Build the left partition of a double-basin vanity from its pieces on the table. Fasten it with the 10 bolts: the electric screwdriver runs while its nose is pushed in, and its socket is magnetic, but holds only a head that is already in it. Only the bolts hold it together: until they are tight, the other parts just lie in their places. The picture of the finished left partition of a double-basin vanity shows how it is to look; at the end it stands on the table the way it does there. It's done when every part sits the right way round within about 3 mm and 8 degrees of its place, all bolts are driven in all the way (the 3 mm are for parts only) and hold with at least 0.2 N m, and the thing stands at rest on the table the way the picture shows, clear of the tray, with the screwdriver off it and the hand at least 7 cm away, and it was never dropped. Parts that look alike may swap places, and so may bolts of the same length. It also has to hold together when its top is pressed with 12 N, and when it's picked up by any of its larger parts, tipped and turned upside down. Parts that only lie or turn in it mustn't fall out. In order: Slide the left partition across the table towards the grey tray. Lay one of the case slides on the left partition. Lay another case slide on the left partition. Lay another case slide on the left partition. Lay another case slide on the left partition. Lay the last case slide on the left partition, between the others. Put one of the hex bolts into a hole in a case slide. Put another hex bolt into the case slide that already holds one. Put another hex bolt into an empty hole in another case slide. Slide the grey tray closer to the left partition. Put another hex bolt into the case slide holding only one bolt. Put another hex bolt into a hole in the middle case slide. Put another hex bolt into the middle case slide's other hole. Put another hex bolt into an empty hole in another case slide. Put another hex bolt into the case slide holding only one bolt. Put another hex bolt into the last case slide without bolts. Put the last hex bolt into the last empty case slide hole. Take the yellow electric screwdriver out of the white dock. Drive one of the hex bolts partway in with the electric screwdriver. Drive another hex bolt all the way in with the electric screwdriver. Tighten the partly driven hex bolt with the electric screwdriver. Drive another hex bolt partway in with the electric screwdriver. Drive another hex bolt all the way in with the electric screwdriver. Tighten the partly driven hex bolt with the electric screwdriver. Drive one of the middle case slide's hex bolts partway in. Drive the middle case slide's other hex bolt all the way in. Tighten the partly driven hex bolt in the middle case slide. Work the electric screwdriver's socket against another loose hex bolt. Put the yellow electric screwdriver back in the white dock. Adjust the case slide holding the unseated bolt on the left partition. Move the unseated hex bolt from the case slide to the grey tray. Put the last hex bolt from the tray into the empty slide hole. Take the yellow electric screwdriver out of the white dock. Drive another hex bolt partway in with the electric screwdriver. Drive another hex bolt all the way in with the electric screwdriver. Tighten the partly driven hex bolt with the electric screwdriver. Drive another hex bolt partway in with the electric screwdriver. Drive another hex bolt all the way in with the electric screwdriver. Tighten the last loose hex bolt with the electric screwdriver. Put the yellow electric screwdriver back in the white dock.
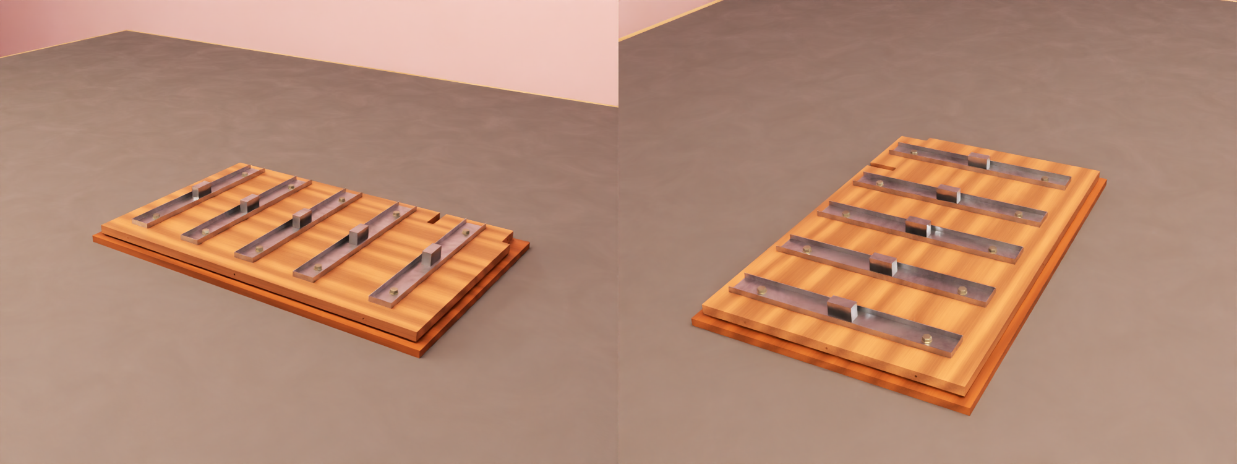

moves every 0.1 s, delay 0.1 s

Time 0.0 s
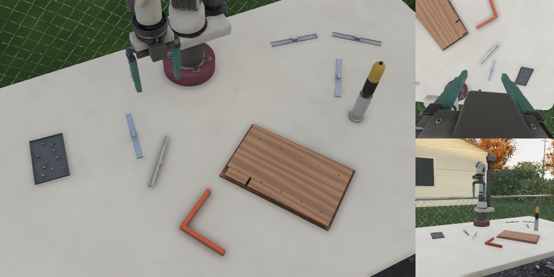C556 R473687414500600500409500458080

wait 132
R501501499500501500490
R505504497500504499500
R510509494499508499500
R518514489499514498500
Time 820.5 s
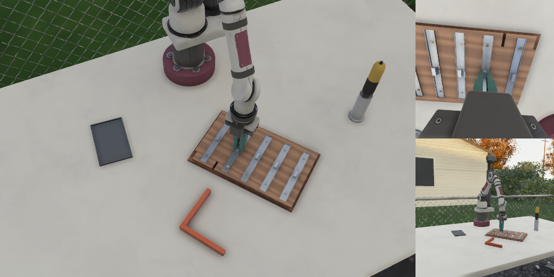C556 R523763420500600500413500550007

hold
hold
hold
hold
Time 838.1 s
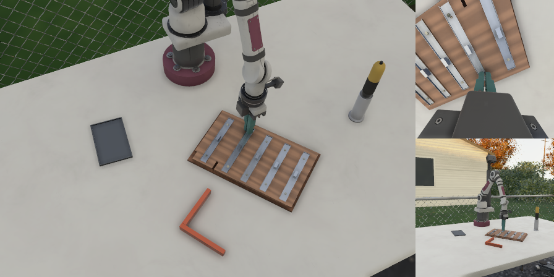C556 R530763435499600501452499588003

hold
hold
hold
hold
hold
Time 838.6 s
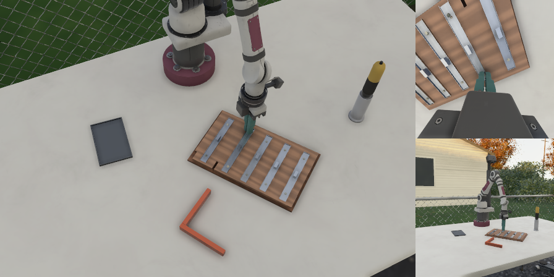C556 R530763435499600501452499588003

hold
hold
hold
hold
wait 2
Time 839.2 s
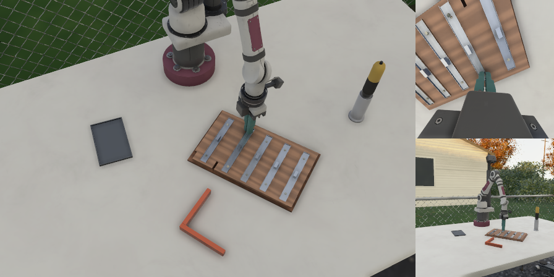C556 R530763435499600501452499588003

hold
hold
hold
hold
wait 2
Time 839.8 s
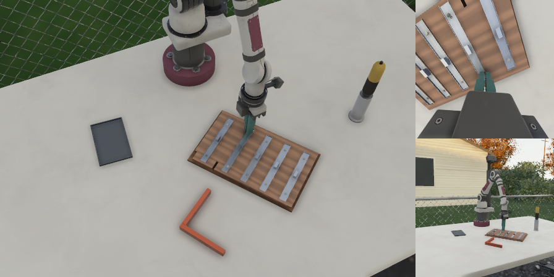C556 R530763435499600501452499588003

hold
hold
R500499500
R500498500
R500496500
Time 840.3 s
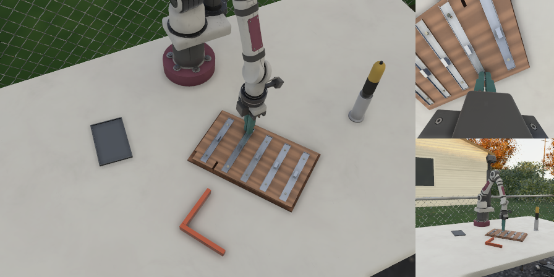C556 R530763435499600501452499588003

R498495500
R493494501
R485493501
R473493501
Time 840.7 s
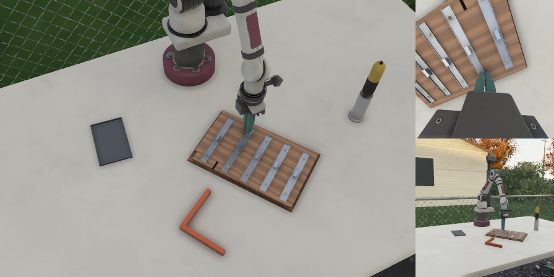C556 R529761435500600501452499588003

R462493500
R453493500
R448493499
R447496497
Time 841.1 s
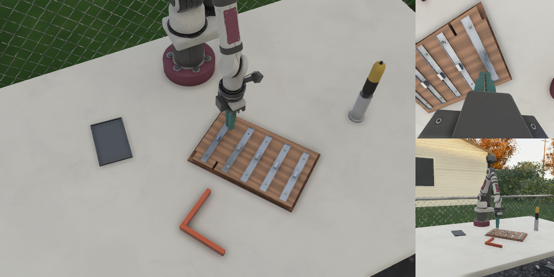C556 R511757435501600500452500588003

R448498496
R448500496
R447500494
R448502492
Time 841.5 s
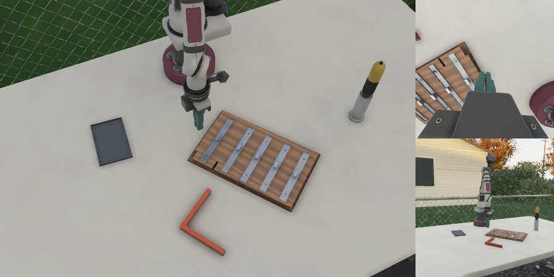C556 R488757433501600501452500588003

R449503490
R450505488
R450506486
R450508485
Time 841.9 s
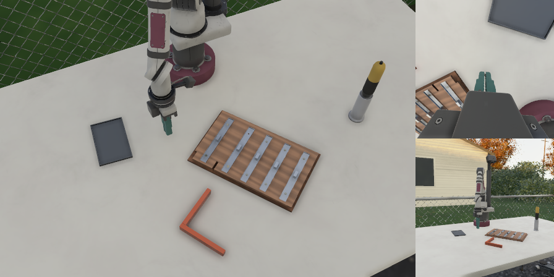C556 R469758429501600501452500588003

R451509485
R453510486
R458511488
R467510491
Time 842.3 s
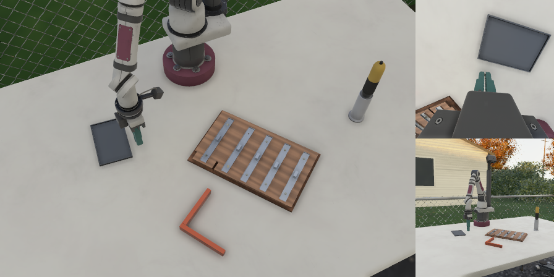C556 R449762423501600501452500588003

R478508494
R488506497
R495505498
R499505499
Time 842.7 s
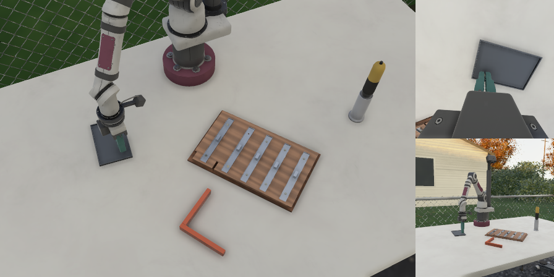C556 R439765420500600501452499588003

hold
hold
hold
hold
hold
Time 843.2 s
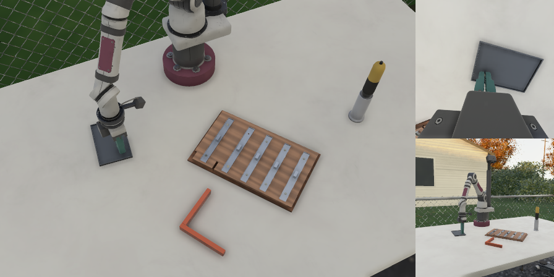C556 R439766420499600501452499588003

hold
R500500500500500500507
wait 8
R500500500500500500514
R500499500
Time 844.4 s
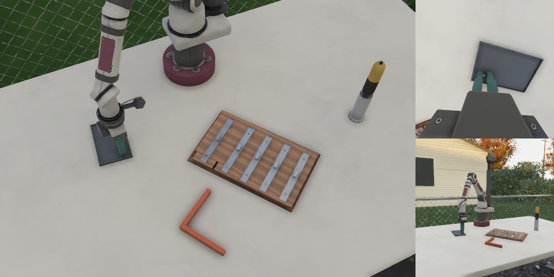C556 R439766420499600501452499588009

R500498500500500500515
R500496500
R500494500
R501494500
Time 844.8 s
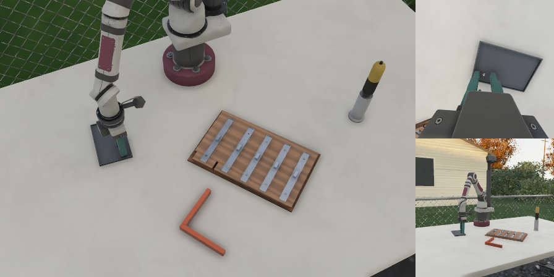C556 R439765420499600501452499588024

R501496499
R500498499
hold
hold
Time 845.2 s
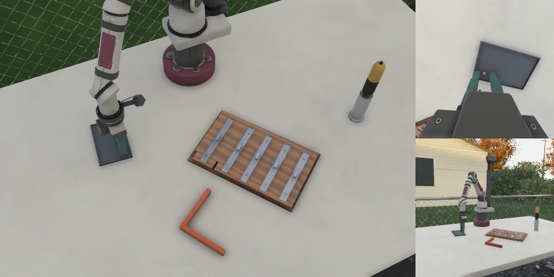C556 R439763419499600501452499588024

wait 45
R500499500
R500497500
R500495500
R500494501500500500497
R500493501500502499500
